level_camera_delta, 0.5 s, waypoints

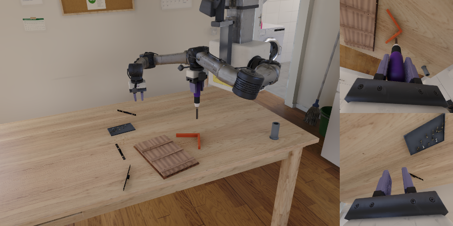R -207 577 1426, -1 100 7, -99 0 -16, 28. L 114 469 1247, 0 100 0, 79 0 62, 35. Base. Camera 763, -2 43 90, 100 4 0

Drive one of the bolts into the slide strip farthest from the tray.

R399625488544472513500 L361443420500500500467 B500500500
